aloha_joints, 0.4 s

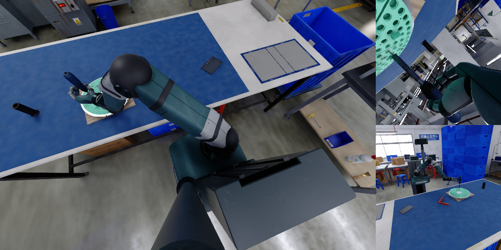R joints -50 47 100 -58 -91, 561 536 183, 98 22 3, -22 98 -1, 24, tips 16 28 124, 22 67 125, 5 67 124. Torso joints 541. Base. Camera -7 156 707, 34 -12 -93, -33 -95 0
[-0.866, 0.812, 1.748, -1.011, -1.590, 0.25, 0.016, 0.028, 0.124, 0.022, 0.067, 0.125, 0.005, 0.067, 0.124, 0.541, 0.000, 0.000, 0.000]

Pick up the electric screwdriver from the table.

[-0.849, 0.708, 1.792, -0.931, -1.551, 0.10, 0.017, 0.053, 0.115, 0.020, 0.049, 0.119, 0.005, 0.058, 0.121, 0.541, 0.000, 0.000, 0.000]
